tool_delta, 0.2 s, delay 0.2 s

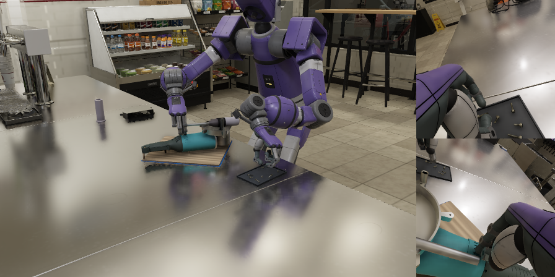R -109 483 1399, 6 100 -4, 9 -4 -100, 0, tips 15 49 120, 23 51 125, 5 51 123, -10 43 56. L 173 537 1172, -19 95 -25, -71 4 71, 5, tips 17 -32 106, 18 -62 108, 6 -43 74, -10 -40 66. Base. Camera 572, -1 34 94, 100 2 0

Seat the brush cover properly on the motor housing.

R500500508500500500500t504516491i497487494m500492495r500501500 L500500500500500500499t500500500i500501499m500500500 B500500500
